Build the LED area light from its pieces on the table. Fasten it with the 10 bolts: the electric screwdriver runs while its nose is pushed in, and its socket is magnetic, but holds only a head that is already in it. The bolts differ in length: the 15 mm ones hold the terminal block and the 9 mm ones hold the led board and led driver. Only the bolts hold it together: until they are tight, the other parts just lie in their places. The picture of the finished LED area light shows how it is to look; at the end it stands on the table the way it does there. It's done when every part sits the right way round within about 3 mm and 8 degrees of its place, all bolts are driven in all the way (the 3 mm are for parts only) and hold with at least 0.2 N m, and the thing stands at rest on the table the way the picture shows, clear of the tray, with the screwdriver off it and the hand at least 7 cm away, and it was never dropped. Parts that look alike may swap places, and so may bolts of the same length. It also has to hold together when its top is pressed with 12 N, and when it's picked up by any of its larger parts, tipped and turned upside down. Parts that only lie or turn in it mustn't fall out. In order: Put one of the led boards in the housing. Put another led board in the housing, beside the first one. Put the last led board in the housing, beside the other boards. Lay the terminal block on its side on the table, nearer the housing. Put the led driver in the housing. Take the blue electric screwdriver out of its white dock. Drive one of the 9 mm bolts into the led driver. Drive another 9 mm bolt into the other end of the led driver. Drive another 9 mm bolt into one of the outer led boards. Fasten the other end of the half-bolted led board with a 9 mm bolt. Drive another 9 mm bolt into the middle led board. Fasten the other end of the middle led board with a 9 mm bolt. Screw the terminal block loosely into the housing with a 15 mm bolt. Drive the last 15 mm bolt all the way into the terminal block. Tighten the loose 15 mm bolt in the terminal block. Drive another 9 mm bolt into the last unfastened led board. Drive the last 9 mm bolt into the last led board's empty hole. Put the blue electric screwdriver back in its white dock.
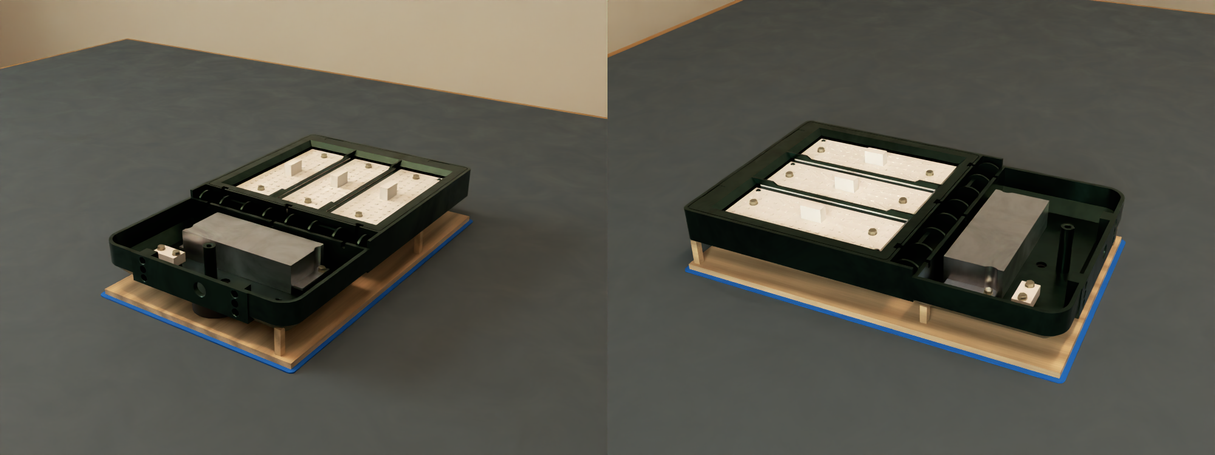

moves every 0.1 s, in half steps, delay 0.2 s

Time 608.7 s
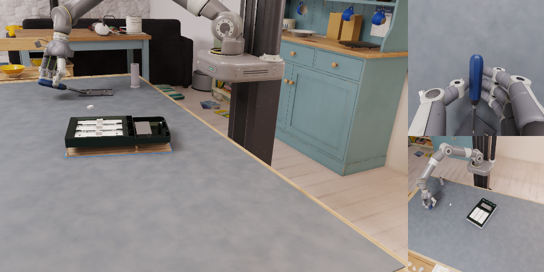C522 R347604641484592465430515570021t500476675i530520678m500520678r470521678e442491661

hold
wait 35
R501498502500498500500
R501498502499498498500
R503500503
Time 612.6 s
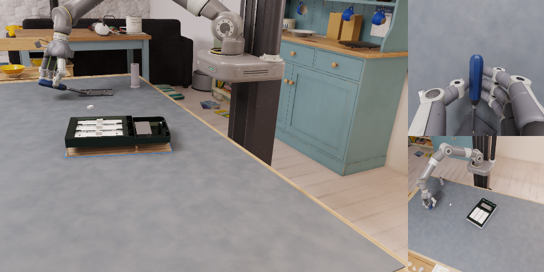C522 R347604641484592465430514569021t500476675i530520678m500520678r470521678e442491661

R506502505
R509502508
R512500511t500519493
R514500512
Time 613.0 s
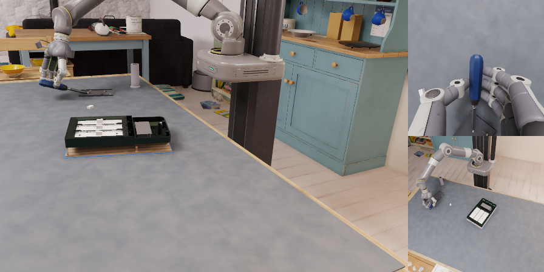C522 R348605642485592465430515569021t500476675i530520678m500520678r470520678e442491662

R516498512e507492515
R516498512
R516498512
R514498512
